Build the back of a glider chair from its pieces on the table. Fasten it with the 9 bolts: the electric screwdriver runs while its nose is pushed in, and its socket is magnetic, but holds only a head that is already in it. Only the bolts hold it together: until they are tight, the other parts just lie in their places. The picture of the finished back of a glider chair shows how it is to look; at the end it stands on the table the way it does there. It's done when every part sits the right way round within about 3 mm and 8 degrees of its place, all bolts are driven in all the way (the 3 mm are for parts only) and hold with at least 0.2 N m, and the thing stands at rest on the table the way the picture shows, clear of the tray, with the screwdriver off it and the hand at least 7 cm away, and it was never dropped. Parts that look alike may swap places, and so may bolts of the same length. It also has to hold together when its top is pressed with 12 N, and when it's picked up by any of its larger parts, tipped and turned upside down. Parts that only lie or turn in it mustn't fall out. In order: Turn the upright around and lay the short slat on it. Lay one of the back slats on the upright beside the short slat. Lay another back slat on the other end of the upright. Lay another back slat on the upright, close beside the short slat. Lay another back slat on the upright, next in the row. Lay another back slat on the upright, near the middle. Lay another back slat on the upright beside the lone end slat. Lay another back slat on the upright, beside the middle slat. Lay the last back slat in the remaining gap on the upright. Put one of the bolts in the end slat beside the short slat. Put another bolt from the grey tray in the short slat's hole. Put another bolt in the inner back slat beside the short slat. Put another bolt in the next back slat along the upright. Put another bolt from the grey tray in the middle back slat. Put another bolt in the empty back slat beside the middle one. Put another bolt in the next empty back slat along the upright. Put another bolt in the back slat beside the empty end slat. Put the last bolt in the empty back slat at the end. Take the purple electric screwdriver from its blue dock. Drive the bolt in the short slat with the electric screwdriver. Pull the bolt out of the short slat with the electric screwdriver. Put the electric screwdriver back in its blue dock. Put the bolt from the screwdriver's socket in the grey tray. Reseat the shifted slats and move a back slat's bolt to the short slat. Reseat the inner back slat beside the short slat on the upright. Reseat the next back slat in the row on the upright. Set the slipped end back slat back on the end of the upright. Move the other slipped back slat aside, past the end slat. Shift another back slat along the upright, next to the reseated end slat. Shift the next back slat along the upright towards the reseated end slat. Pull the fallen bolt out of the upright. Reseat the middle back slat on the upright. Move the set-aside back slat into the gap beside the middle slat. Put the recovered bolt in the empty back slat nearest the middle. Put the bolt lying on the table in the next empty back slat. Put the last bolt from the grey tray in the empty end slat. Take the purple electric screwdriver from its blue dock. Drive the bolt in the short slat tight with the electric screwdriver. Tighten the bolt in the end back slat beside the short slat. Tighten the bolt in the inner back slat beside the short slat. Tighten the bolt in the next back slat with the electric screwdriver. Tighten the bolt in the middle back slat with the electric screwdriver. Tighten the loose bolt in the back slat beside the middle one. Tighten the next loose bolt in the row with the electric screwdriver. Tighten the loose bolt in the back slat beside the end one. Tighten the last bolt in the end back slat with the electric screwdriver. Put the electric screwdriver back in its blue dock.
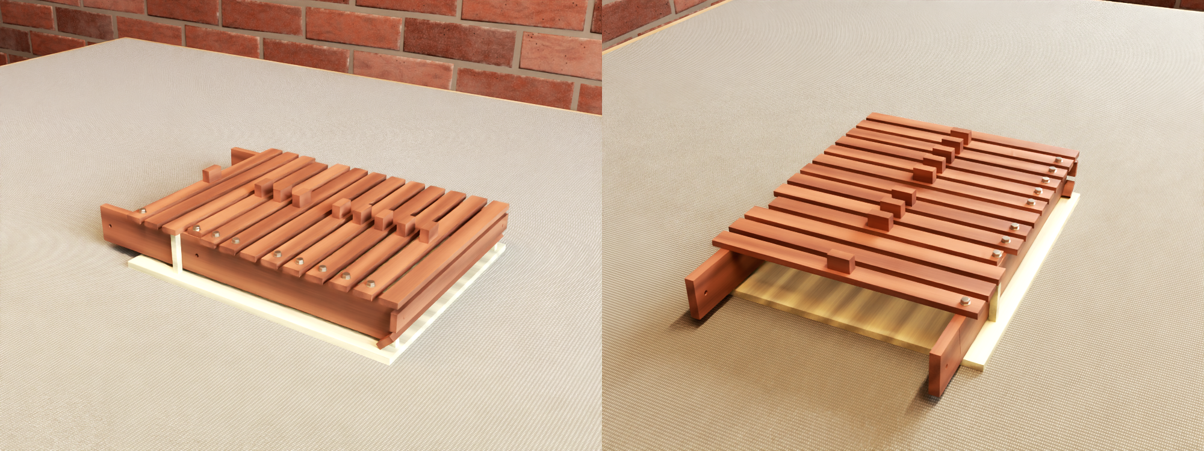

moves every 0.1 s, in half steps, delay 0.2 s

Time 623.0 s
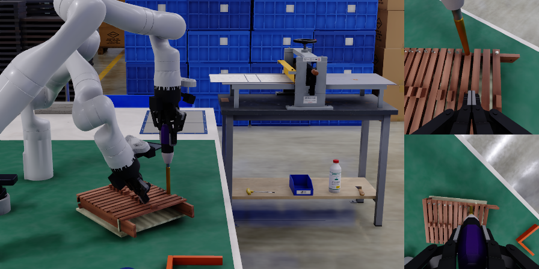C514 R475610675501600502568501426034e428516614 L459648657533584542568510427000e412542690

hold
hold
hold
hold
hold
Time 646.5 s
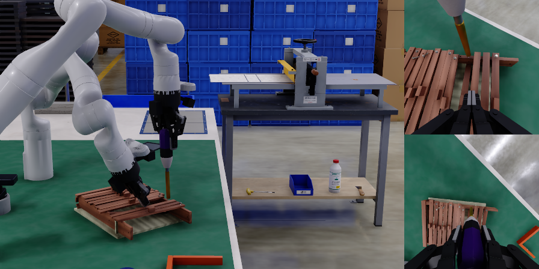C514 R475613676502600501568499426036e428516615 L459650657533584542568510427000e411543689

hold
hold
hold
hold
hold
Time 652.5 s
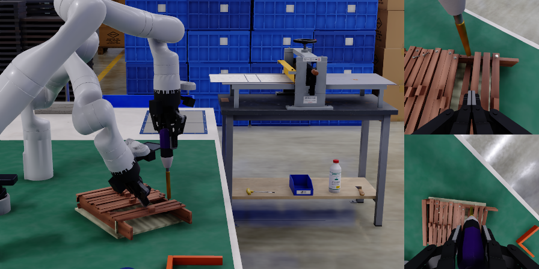C514 R475612675502600501568499426036e428516615 L459650657533584542568509427000e411543689

hold
hold
hold
hold
hold
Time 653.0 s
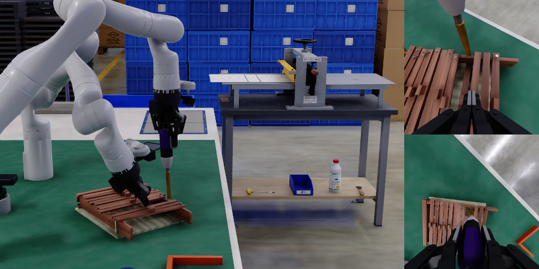C514 R475612675503600501568499426035e428516615 L459650657533584542568509427000e411543689

hold
hold
hold
hold
hold
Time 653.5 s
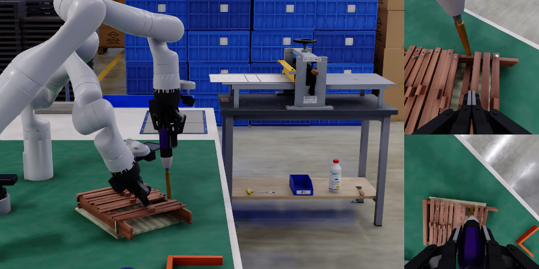C514 R475612676503600501568499427034e428516616 L459650657533584542568509427000e411543689

hold
R500496498
hold
hold
hold
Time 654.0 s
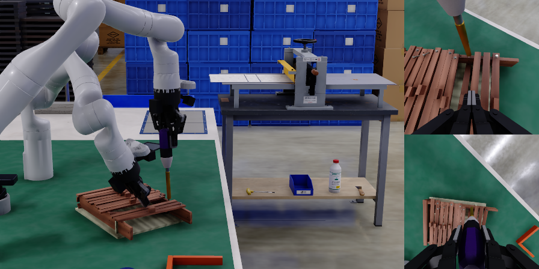C514 R475612676503600501568499426034e428516615 L459650657533585542568509427000e411543689

R498496500
hold
hold
R498498500
R498496500
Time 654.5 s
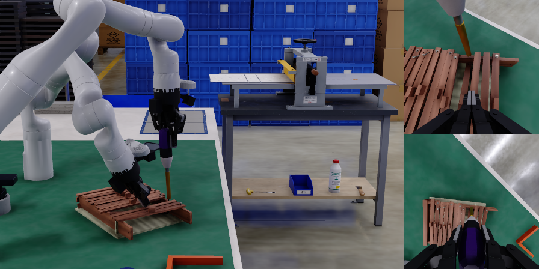C514 R475612676503600501568499426034e428516615 L459650657533584542568509427000e411543689

hold
hold
hold
hold
hold
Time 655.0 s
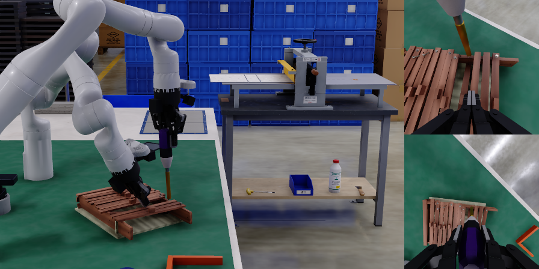C514 R475611676503600501568499426034e428516615 L459650657533584542568510427000e411543689

hold
hold
hold
hold
hold
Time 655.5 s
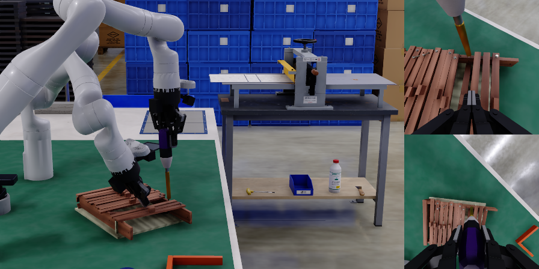C514 R475611676503600501568499426034e428516615 L459650657533584542568510427000e411543689

hold
hold
hold
R500500498
hold
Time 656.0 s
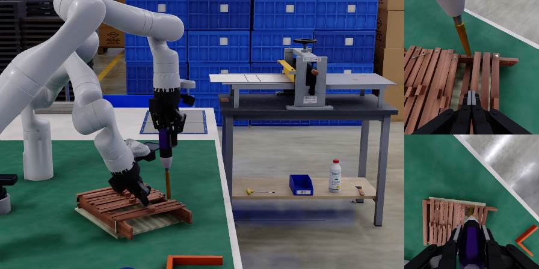C514 R475611676503600500568498427033e428516616 L459650657533584542568510427000e411543689

R498498500
hold
R498500498499500504500
hold
hold
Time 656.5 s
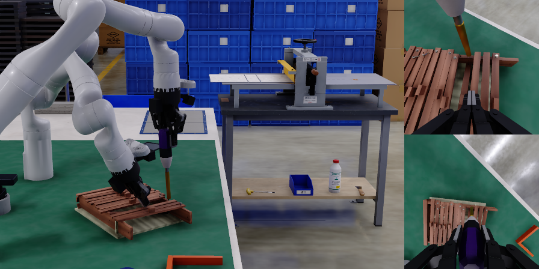C514 R475611676503600501568499426033e428516615 L459650657533584542568510427000e411543689

hold
hold
hold
hold
hold
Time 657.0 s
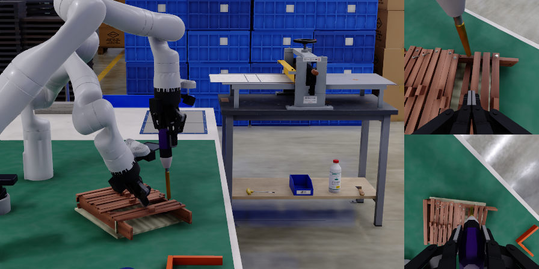C514 R475611676502600501568499426034e428516615 L459650657533584542568510427000e411543689

hold
hold
hold
hold
R498500500
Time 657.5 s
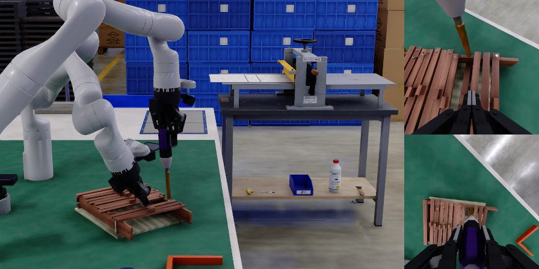C514 R475611676503600501568499426034e428516615 L459650657533584542568510427000e411543689

hold
hold
hold
hold
hold
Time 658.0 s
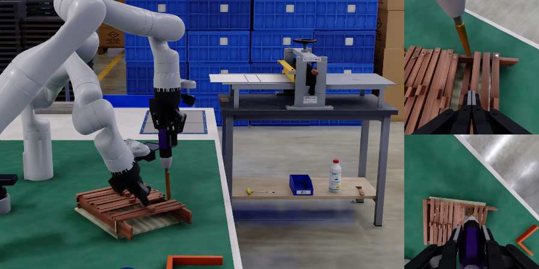C514 R475611676502600501568499426033e428516616 L459650657533584542568510427000e411543689

hold
hold
hold
hold
hold
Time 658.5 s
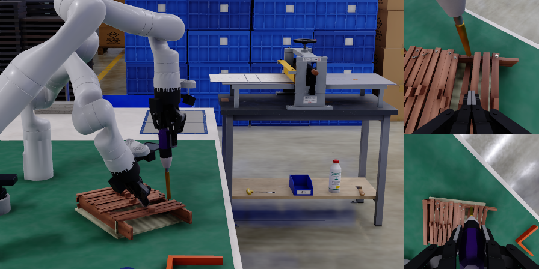C514 R476611676502600501568499426034e428516616 L459650657533584542568510427000e411543689

hold
hold
hold
hold
hold
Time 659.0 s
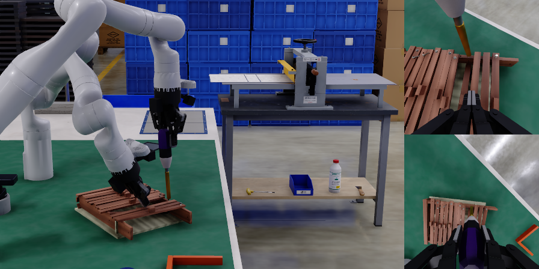C514 R475611676502600500568499426034e428516616 L459650657533584542568510427000e411543689

hold
hold
R500502500500500502500
R498500500
R500500500
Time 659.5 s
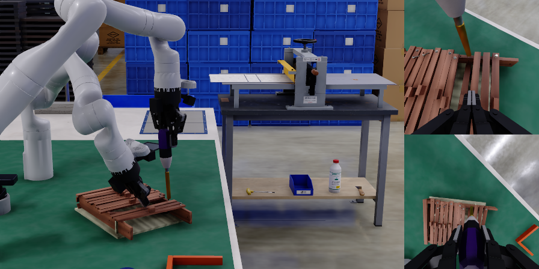C514 R475611676502600500568499426034e428516616 L459650657533584542568510427000e411543689

Re509506493
hold
hold
hold
hold
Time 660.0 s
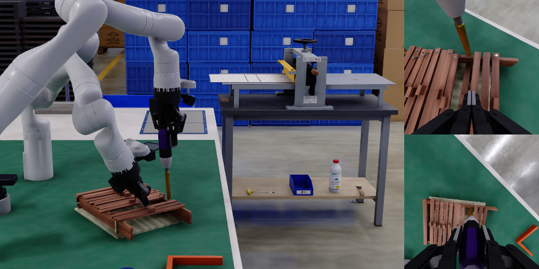C514 R476611675502600501568499426033e429516615 L459650657533584542568510427000e411543689

hold
hold
hold
hold
hold
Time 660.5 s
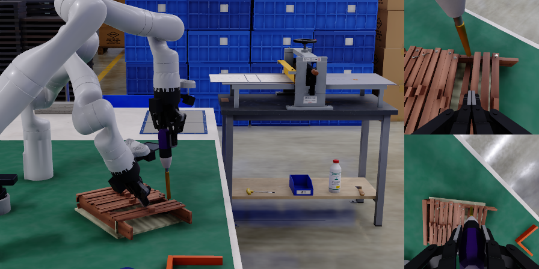C514 R475611676503600500568498426033e429516615 L459650657533584542568510427000e411543689

hold
hold
hold
hold
hold
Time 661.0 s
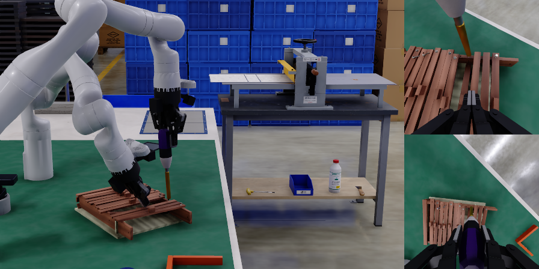C514 R476611676502600501568499426034e429516615 L459650657533584542568510427000e411543689

hold
hold
hold
hold
hold
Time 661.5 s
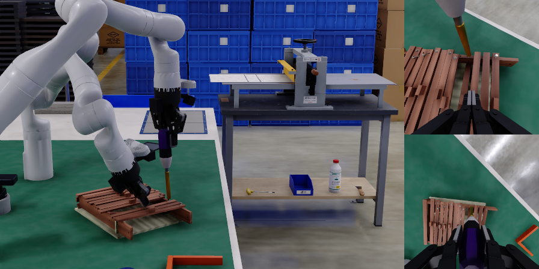C514 R475611676502600501568499426034e429517615 L459650657533584542568510427000e411543689

hold
hold
hold
hold
hold
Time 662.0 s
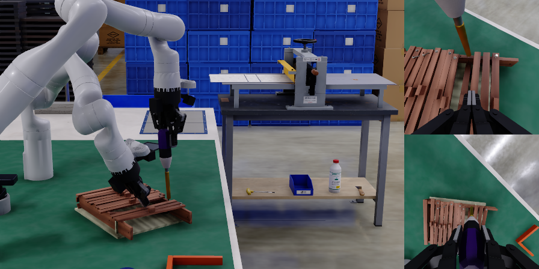C514 R475611676502600501568499426034e429516615 L459650657533584542568510427000e411543689

hold
hold
hold
hold
hold
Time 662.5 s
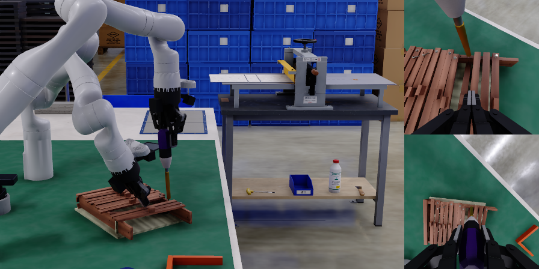C514 R476611676502600501568499426034e429516615 L459650657533584542568510427000e411543689

hold
hold
hold
hold
hold
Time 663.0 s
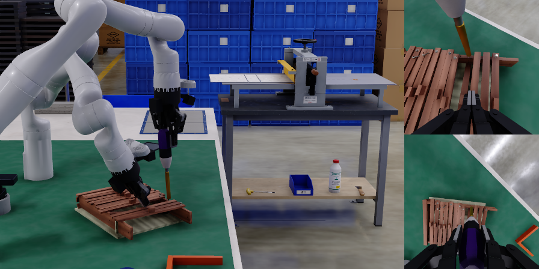C514 R476611676503600501568499426033e429516615 L459650657533584542568510427000e411543689

hold
hold
hold
hold
hold
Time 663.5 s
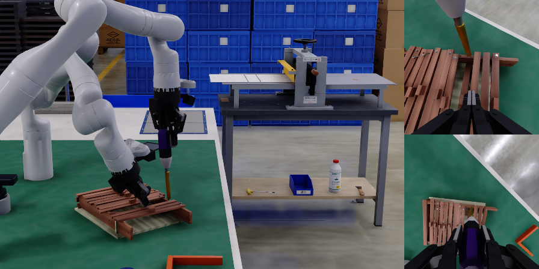C514 R476611676503600501568499426034e429516615 L459650657533584542568510427000e411543689

hold
hold
hold
hold
hold
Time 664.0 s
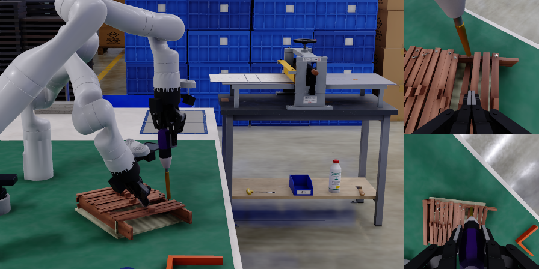C514 R476611676502600501568499426033e429516615 L459650657533584542568510427000e411543689

R500502500500500502515
R498502500500500502511
hold
hold
hold
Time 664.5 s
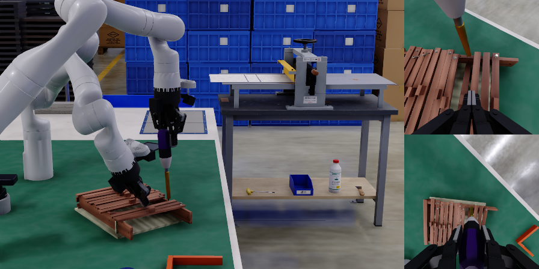C514 R475611676502600501568500426041e429516615 L459650657533584542568510427000e411543689

R499502496
R495504495
R493506493
R493506493
R495506493
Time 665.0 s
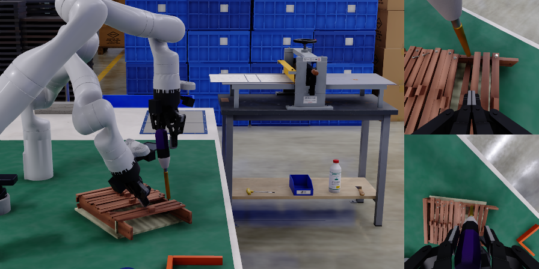C514 R474612675501600501568500426045e429516614 L459650657533584542568510427000e411543689

R495504493
hold
hold
hold
hold
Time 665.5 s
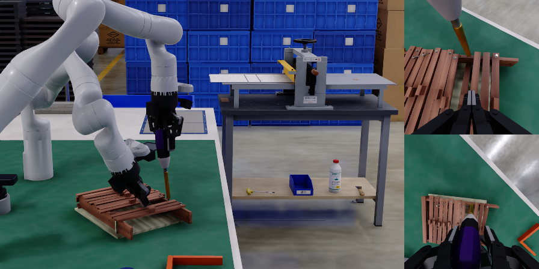C514 R473613673501600501568500426045e428515613 L459650657533584542568510427000e411543689

hold
hold
hold
hold
hold
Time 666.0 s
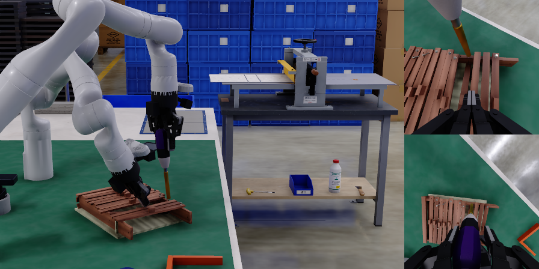C514 R473613673501600501568500426045e428515613 L459650657533584542568510427000e411543689

hold
hold
hold
hold
hold
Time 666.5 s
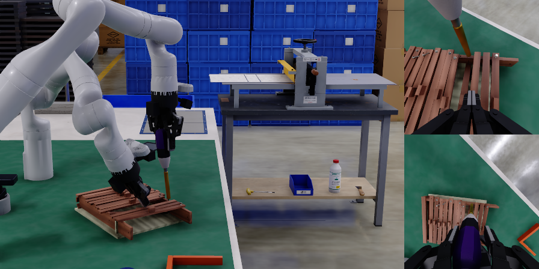C514 R473613673501600501568500426045e428515613 L459650657533584542568510427000e411543689

hold
hold
hold
hold
hold
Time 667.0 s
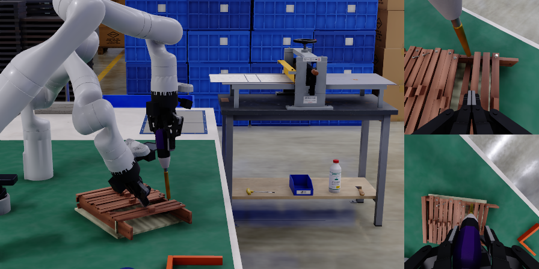C514 R473613673501600501568500426045e428515613 L459650657533584542568510427000e411543689

hold
hold
hold
hold
hold
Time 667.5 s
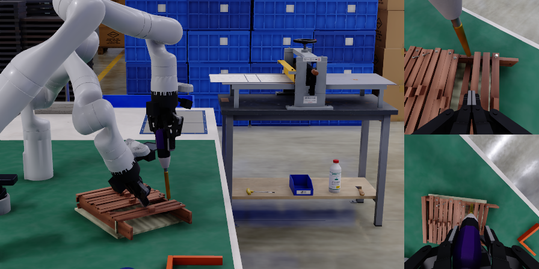C514 R473613673501600501568500426045e428515613 L459650657533584542568510427000e411543689

hold
hold
hold
hold
hold
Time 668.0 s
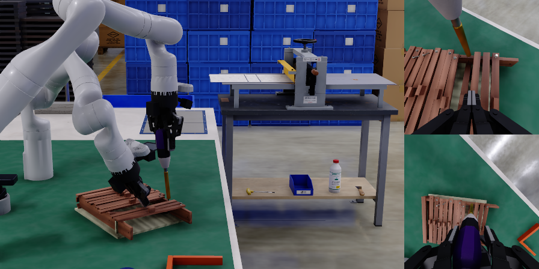C514 R473613673501600501568500426045e428515613 L459650657533584542568510427000e411543689

hold
hold
hold
hold
hold
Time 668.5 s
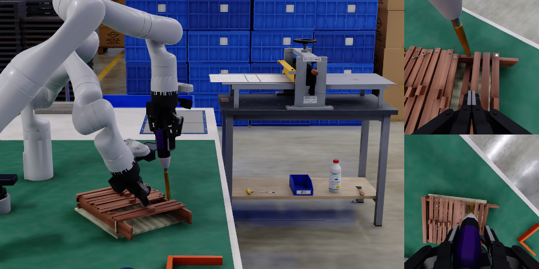C514 R473613673501600501568500426045e428515613 L459650657533584542568510427000e411543689

hold
hold
hold
hold
hold
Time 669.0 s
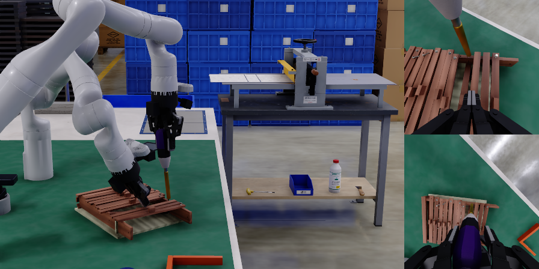C514 R473613673501600501568500426045e428515613 L459650657533584542568510427000e411543689

hold
hold
hold
hold
hold
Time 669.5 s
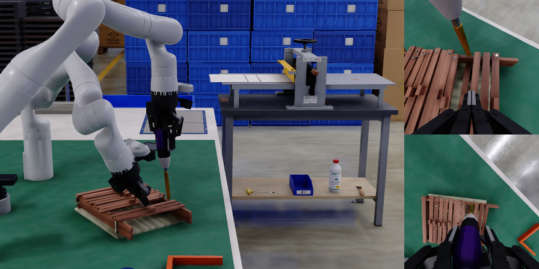C514 R473613673501600501568500426045e428515613 L459650657533584542568510427000e411543689

hold
hold
hold
hold
hold
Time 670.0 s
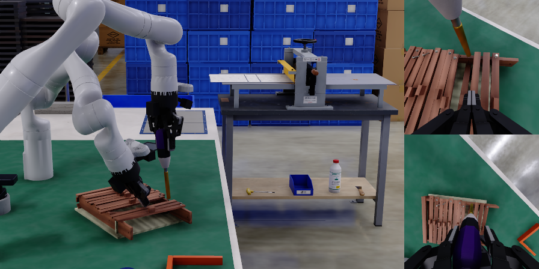C514 R473613673501600501568500426045e428515613 L459650657533584542568510427000e411543689

hold
hold
hold
hold
hold
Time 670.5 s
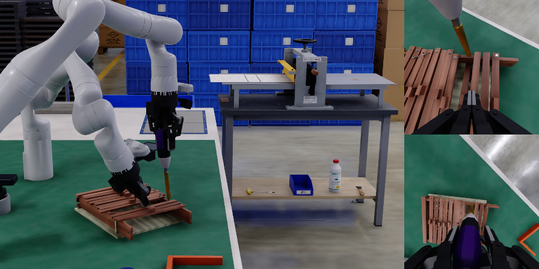C514 R473613673501600501568500426045e428515613 L459650657533584542568510427000e411543689

hold
hold
hold
hold
hold
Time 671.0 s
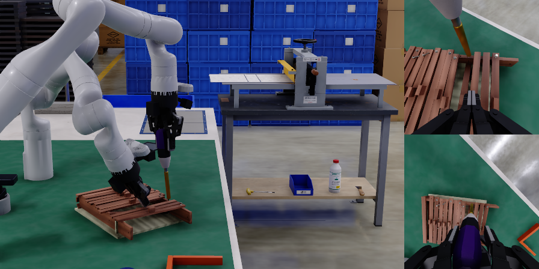C514 R473613673501600501568500426045e428515613 L459650657533584542568510427000e411543689

hold
hold
hold
hold
hold
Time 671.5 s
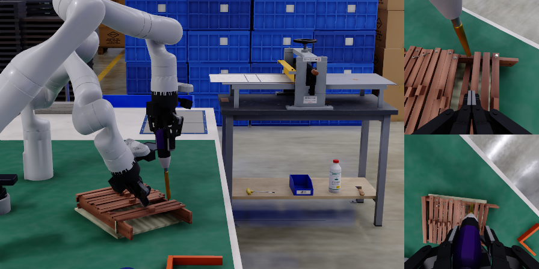C514 R473613673501600501568500426045e428515613 L459650657533584542568510427000e411543689

hold
hold
hold
hold
hold
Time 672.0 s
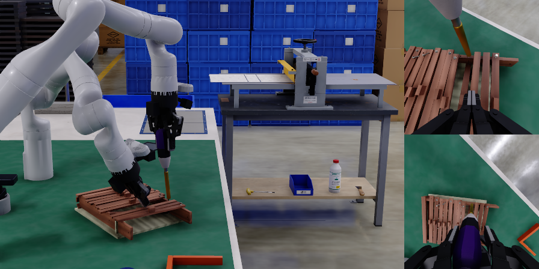C514 R473613673501600501568500426045e428515613 L459650657533584542568510427000e411543689

hold
hold
hold
hold
hold
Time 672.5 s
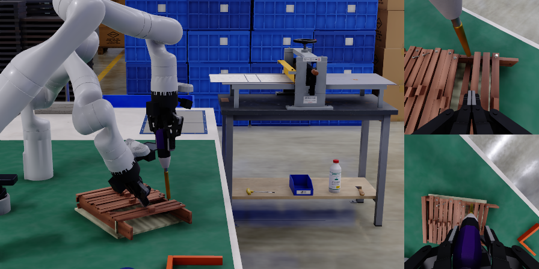C514 R473613673501600501568500426045e428515613 L459650657533584542568510427000e411543689

hold
hold
hold
hold
hold
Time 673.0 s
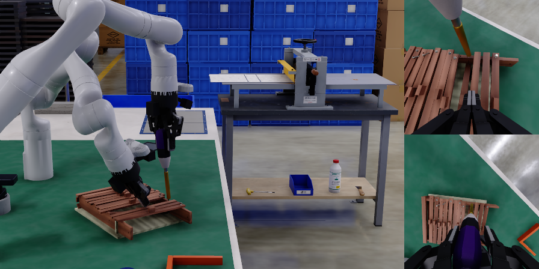C514 R473613673501600501568500426045e428515613 L459650657533584542568510427000e411543689

hold
hold
hold
hold
hold
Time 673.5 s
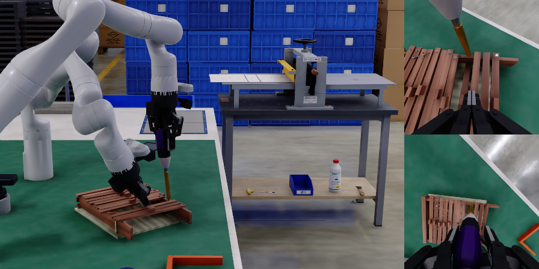C514 R473613673501600501568500426045e428515613 L459650657533584542568510427000e411543689

hold
hold
hold
hold
hold
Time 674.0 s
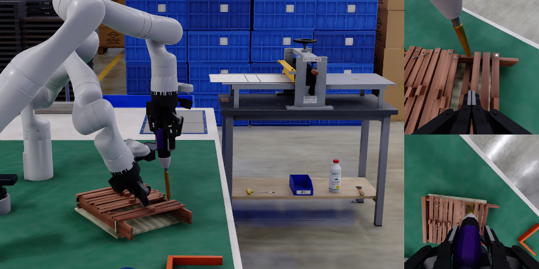C514 R473613673501600501568500426045e428515613 L459650657533584542568510427000e411543689

hold
hold
R498500500500504500500
R494502499498510498500
R492502499498512498500
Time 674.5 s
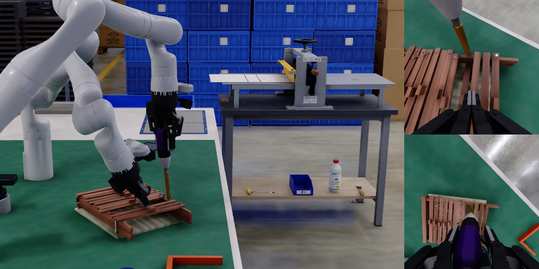C514 R473613673501600501568500426045e428515613 L459650657533584542568510427000e411543689

R492502501498512498500
R496500501
R496500503500502500500
hold
R500500500500500500460
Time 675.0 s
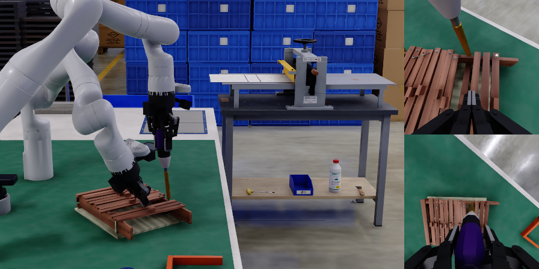C514 R471613674502600499561498421045e426514614 L459650657533584542568510427000e411543689

R500500500500500500460
R500500500500500500460
R500500498500500500466
R500502500
hold
